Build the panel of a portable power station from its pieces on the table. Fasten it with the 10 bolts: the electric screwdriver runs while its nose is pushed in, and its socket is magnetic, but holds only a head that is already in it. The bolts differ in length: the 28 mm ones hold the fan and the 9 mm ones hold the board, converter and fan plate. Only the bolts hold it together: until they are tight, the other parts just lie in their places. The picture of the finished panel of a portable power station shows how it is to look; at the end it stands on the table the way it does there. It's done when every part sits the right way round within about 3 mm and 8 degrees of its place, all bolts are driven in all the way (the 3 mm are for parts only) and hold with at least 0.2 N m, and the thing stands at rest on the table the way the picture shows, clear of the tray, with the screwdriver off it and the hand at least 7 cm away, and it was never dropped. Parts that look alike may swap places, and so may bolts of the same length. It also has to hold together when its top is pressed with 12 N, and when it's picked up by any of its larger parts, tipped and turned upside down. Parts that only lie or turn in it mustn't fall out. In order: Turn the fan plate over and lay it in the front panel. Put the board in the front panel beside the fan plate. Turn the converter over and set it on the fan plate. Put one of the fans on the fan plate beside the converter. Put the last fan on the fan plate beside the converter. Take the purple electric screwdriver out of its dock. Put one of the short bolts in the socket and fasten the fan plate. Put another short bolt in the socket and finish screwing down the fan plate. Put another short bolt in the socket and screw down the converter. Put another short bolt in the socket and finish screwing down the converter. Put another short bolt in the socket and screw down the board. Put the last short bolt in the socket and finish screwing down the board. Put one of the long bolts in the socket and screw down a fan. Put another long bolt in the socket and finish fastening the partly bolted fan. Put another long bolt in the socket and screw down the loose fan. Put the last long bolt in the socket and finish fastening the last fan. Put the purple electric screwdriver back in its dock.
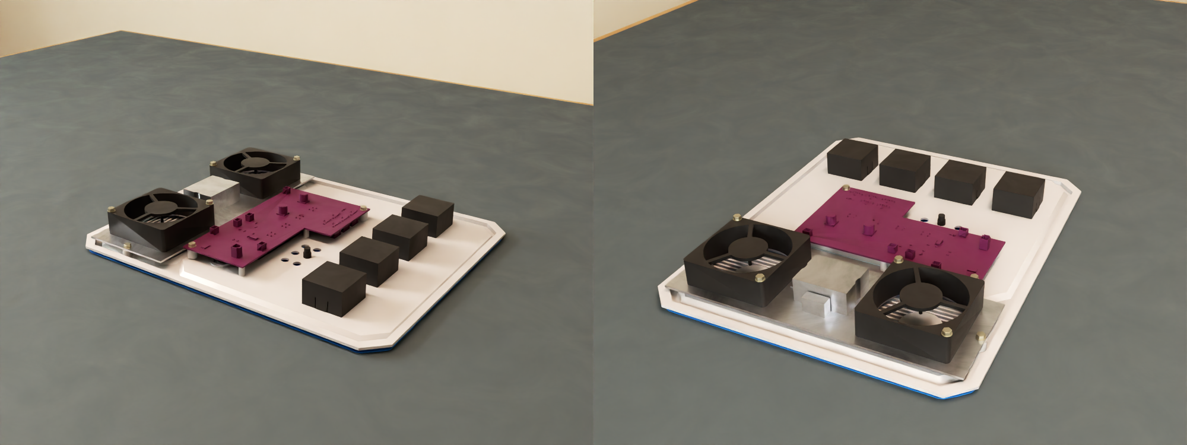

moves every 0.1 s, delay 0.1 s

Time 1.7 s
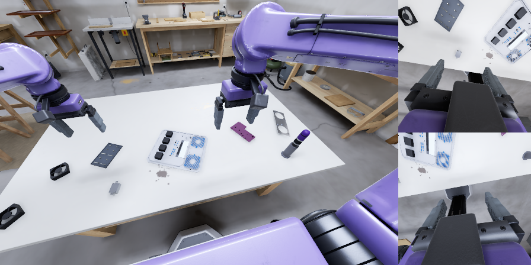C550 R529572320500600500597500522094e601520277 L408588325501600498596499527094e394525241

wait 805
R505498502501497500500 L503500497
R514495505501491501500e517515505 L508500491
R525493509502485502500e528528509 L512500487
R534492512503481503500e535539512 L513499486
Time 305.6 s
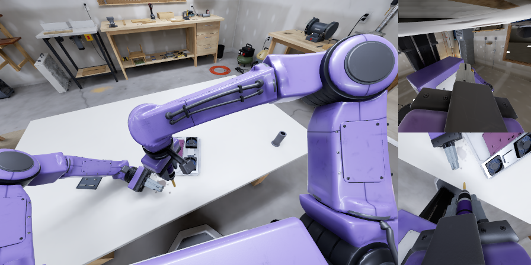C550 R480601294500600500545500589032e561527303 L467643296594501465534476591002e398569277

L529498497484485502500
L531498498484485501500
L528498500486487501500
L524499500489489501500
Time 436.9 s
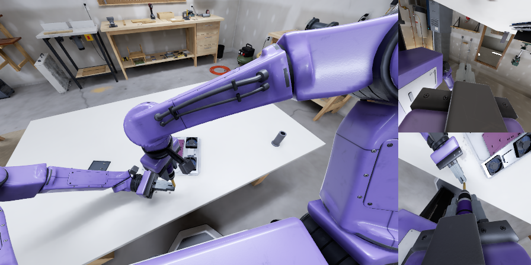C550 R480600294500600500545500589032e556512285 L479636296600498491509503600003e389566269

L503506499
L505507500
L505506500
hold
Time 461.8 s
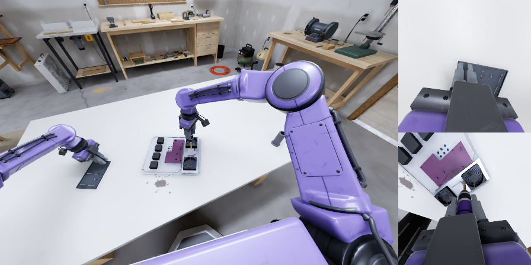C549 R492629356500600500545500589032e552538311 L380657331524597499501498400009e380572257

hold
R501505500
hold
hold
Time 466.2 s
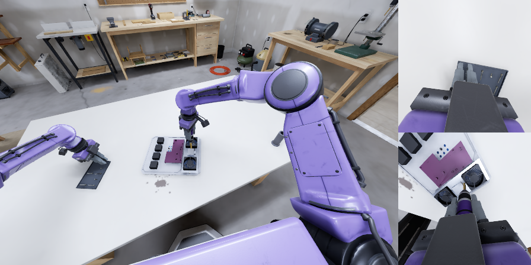C549 R492630356500600501545499589032e551538311 L380657331524597499501498400009e380572257

L499512501500496499500e499508499
L499509501500497499500
hold
hold
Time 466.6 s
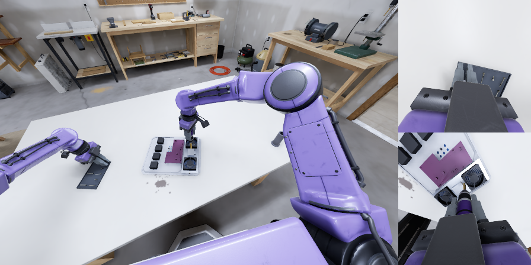C549 R492631356500600501545499589032e551539311 L380661331525597500505498400009e380575258

hold
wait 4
L500502501
L501504501
L501506501
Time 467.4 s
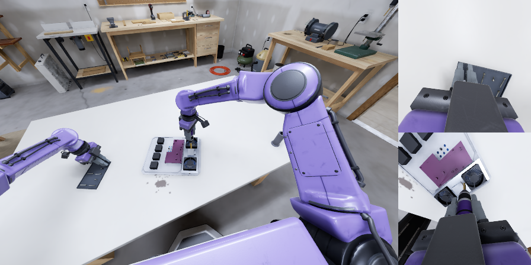C549 R492631356500600501545499589032e551539311 L380662331525597500506498400009e380575258

L500506500
hold
L500502500
hold
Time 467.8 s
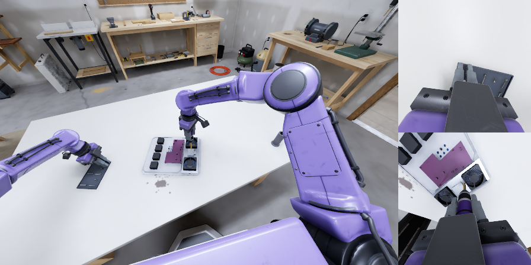C549 R492631356500600501545499589032e551539311 L380663331525597500506498400009e380576258

hold
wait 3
L500501501500500500497
hold
hold
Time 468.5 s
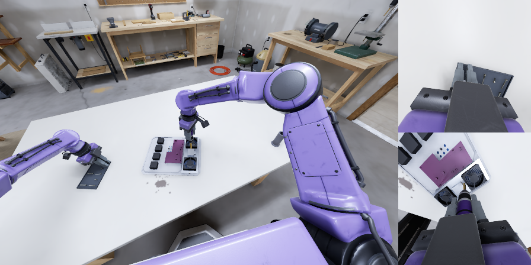C549 R492631356500600501545499589032e551539311 L380663331525597500506498400009e380576258

L500500501500500500497
hold
hold
hold
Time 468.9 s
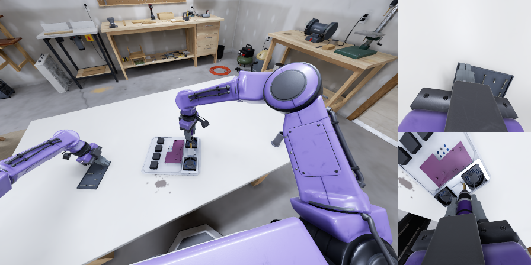C549 R492631356500600501545499589032e551539311 L380663331525597500506499400002e380576258

hold
L500501501500500500507
hold
hold
hold
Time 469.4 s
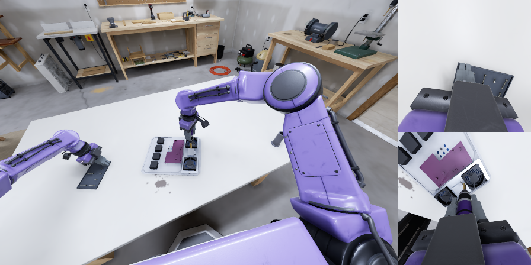C549 R492631356500600501545499589032e551539311 L380663331525597500506499400002e380576258

hold
hold
hold
hold
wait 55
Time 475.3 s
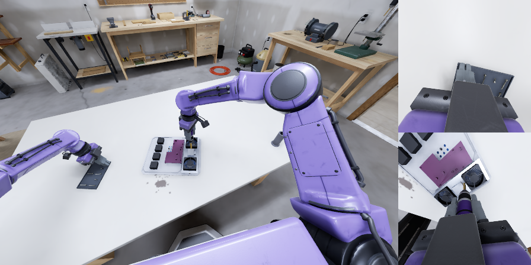C549 R492631356500600501545499589032e551539311 L380663331525597500506499400002e380576258

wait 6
R501504500 L500495500
R501500500 L500485500499499500500
R501495500 L504478497496497501500
R501491499 L512478494490493501500
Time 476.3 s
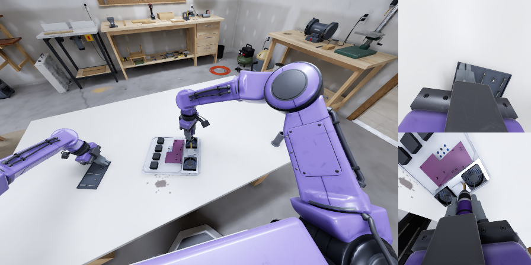C550 R493630356500600500545500589032e552539311 L380660331525597500506498400002e380575257

R501484499 L519484489485489501500
R501471500 L524491487482487500500
R500463498e507488491 L525495485482487500500
R498460494 L526497485482487500500
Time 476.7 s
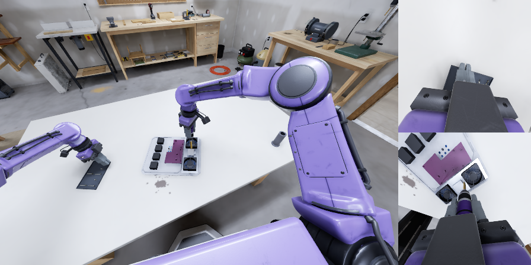C550 R493624355500600500545500589032e552536309 L387655327525596487519481404002e381570258

R496466483 L525498485481486501500
R492474467 L525497486481486501500
R489482451 L525497486481486501500
R488486443 L525497485482487500500
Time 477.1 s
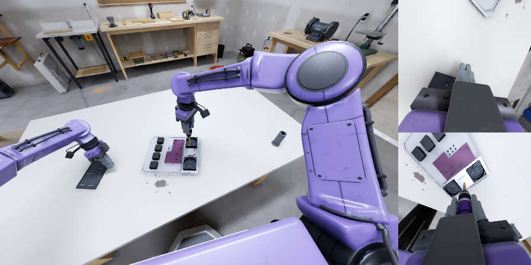C550 R491612348500600501545500589032e555529304 L396653322528591470535461415002e385568263

R487487440e502476477 L525496486482486500500
R487488440 L525497486482486501500
R487489440 L526496487481486501500
R489490440 L526496487481487501500
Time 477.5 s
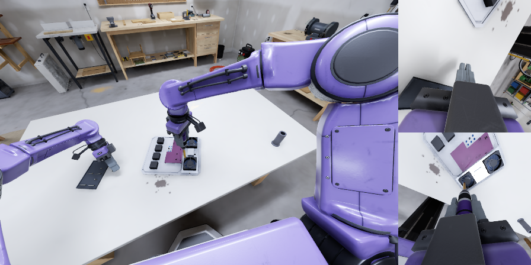C550 R487607328500600501545499589032e556520296 L405652318534583456549444433002e389568268

R489489440 L526496487482487500500
R489489440e498485475 L526496487482486500500
R490489444 L526496487482486500500
R492491453 L526496487481486501500
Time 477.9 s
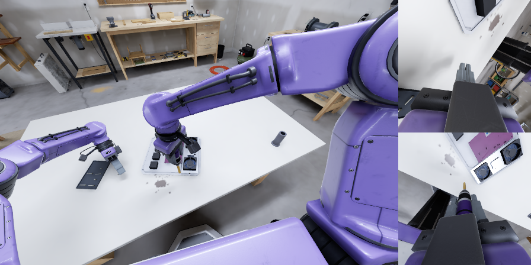C550 R483604307500600501545499589032e555513286 L415650314542572444558432456002e392568272

R494492465 L526496488481487501500
R495495479 L527497488482486501500
R497497489 L527496489482486500500
L527496488482486500500
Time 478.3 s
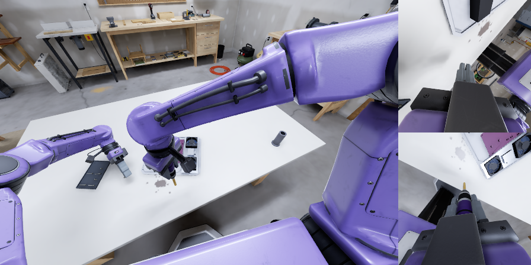C550 R481601295500600501545499589032e554510280 L424648310551559438565426483002e395569274

R500499498 L526496489482486500500e500507501
L526496489482486501500
L526495489482486500500
L526496489481486500500
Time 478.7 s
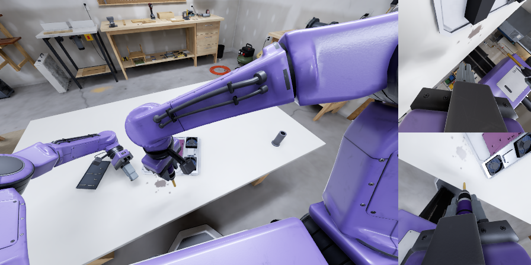C550 R481601294500600500545500589032e554510280 L433647307562545436566425511002e395571275

L526496490481486500500
L526496491482486501500
L526496491482486501500
L526496491482486501500
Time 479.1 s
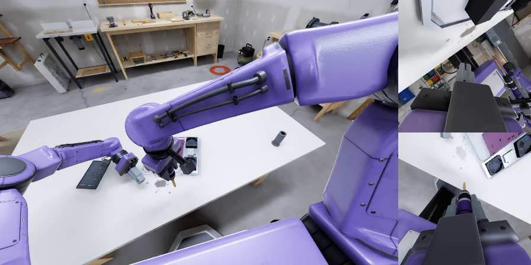C550 R481601294500600500545500589032e554510280 L443646304573531439562431539002e395572275

L526496491482486500500
L526496491482486500500
L525496491482486501500
L525496492482486501500
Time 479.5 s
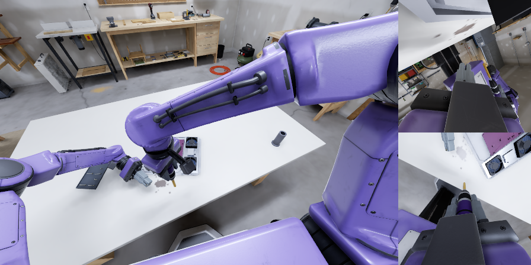C550 R481601294500600500545500589032e554510280 L452645301583518447553443563002e394572274

L526496492482486501500
L526496492482486500500
L526497492482486501500
L525497492482486501500
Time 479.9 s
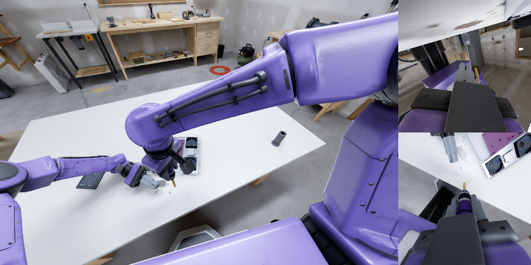C550 R481601294500600500545500589032e554510280 L461643299591508458541460582002e392572272

L525497493482486501500
L526498494482486501500
L527498495482486501500
L529498495482487501500
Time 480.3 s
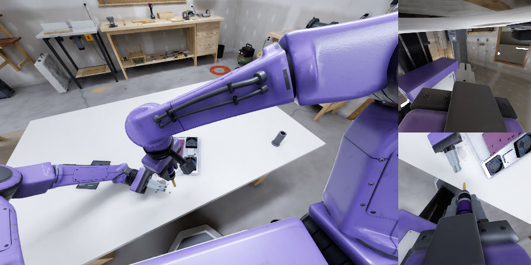C550 R481601294500600500545500589032e554510280 L470643297596501473526480594002e390572270

R500499500 L529499497483487501500
L527499498485489500500
L521500499489491500500
hold
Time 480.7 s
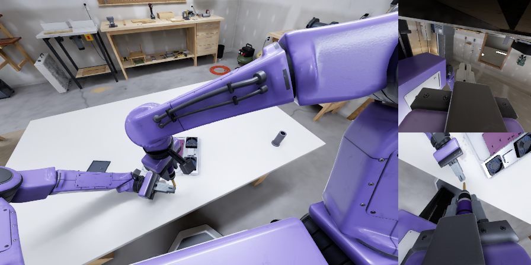C550 R481601294500600500545500589032e554510280 L480643296599498488512500599002e389573269

L504500500
hold
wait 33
L499498500500500500509
L496493501
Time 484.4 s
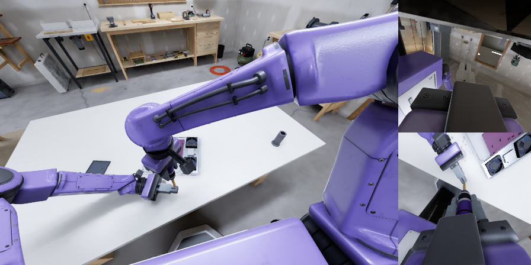C550 R481601294500600500545500589032e554510280 L482643296600497491509503600002e389574269

L494489502500500500509
L495488501500500500509
L498489501500500500509
L499490500500500500509
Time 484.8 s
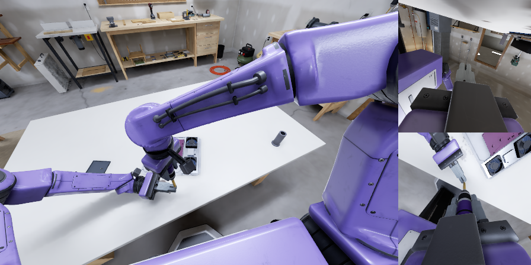C550 R481601294500600500545500589032e554510280 L480640296600497491509503600003e388572268

L500490500
L500491500500500500509
L501492500
hold
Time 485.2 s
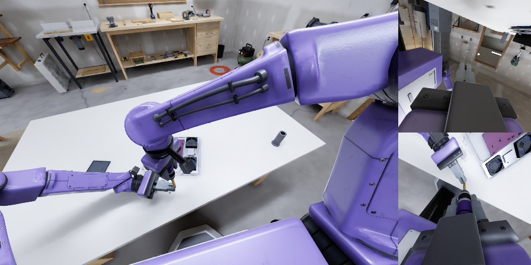C550 R481601294500600500545500589032e554510280 L480637296600498491509504600003e387569267

L501498500500500499509
L500502500
L501505500
L503507499500500499500
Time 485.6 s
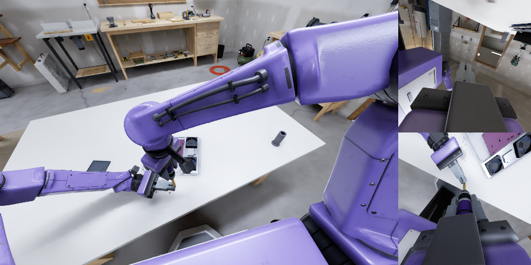C550 R481600294500600500545500589032e554510280 L480637297600498491509504600003e387569267

L505507499
hold
hold
hold
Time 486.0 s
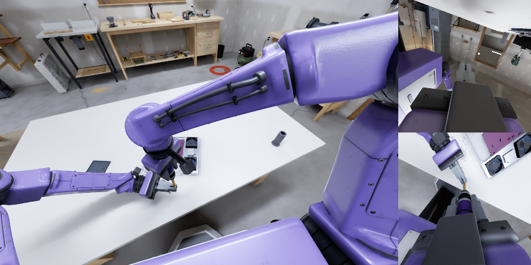C550 R481601294500600500545500589032e554510280 L481639296600497491509504600003e388571268

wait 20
L500499500
L500497500
L500495500
L500494500
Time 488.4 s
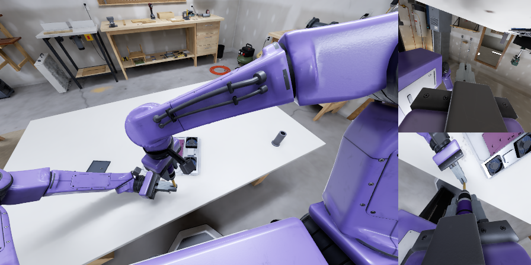C550 R481601294500600500545500589032e554510280 L481638296600497491509504600003e388571268

L500494500
L500494500
L500493500
L500493500
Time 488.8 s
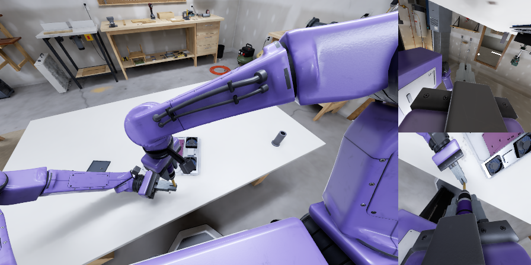C550 R481601294500600500545500589032e554510280 L481637296600498491509504600003e388569267

L500494500
hold
L501499500500500499509
L501503499
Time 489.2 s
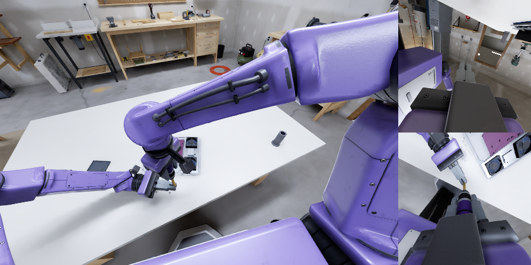C550 R481600294500600500545500590032e554510280 L481636297600498491509504600003e387568267

L501504500
hold
L500501500
hold
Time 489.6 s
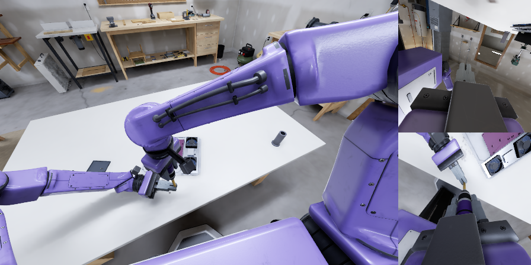C550 R481601294500600500545500589032e554510280 L481637296600497491509504600003e388570267

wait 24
L500500500500500500514
L500500500500500500507
hold
hold
hold
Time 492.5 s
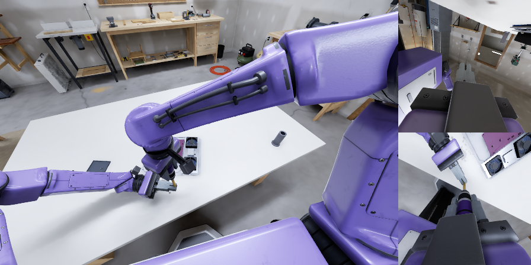C550 R481601294500600500545500589032e554510280 L481637296600497491509504600003e388570267

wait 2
L499501500
L497503500
L493504500
L488504501
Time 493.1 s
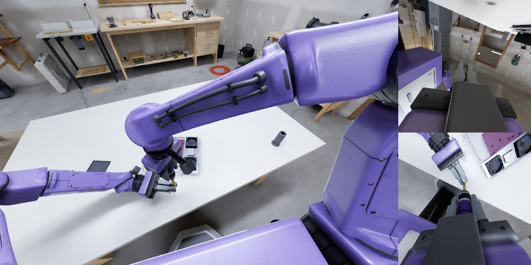C550 R481601294500600500545500589032e554510280 L480637297600497491509504600009e388570267

R502501506 L480503501501501500500
R504504515 L474502502503502500500
R507508529 L470501502507506500500
R509511541 L471501503512510499500
